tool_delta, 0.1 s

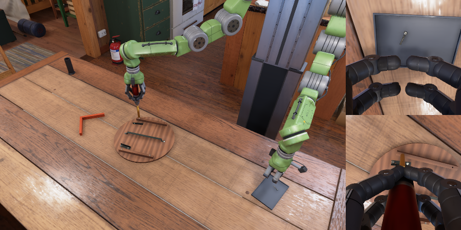R -186 774 984, 0 100 -1, 100 0 0, 0, tips 20 -5 145, 18 7 145, -18 8 145, -18 -11 146. L 414 880 584, -1 100 1, -70 0 -72, 5, tips 19 10 131, 18 -11 131, -18 -10 131, -18 11 131. Base. Camera 1710, 0 68 74, 100 0 0

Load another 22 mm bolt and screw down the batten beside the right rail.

R500501504500500500500t499508496i500487494m500487493r500514493 L500501500500500500501t500500500i500500500m500500500r500500500 B500500500
